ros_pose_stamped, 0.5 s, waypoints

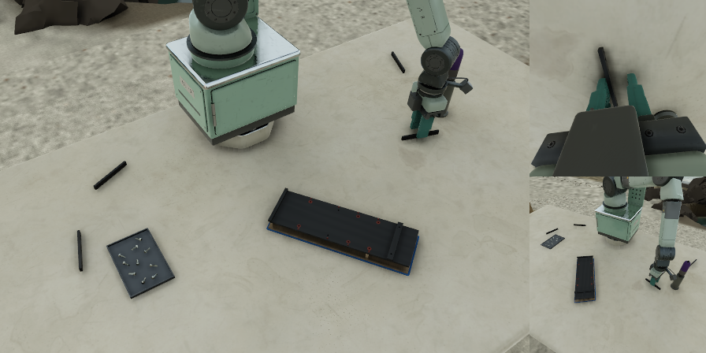R 292 382 19, 0 0 -100, -95 31 0, 28. Camera 944 -500 898, -59 36 -72, 53 85 -1
pose: {position: {x: 0.2924, y: 0.3823, z: 0.0187}, orientation: {x: 0.586, y: -0.810, z: 0.001, w: 0.003}}
gripper: {position: 0.0276}

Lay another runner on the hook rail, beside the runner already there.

pose: {position: {x: 0.2891, y: 0.3837, z: 0.0189}, orientation: {x: 0.590, y: -0.807, z: 0.000, w: 0.003}}
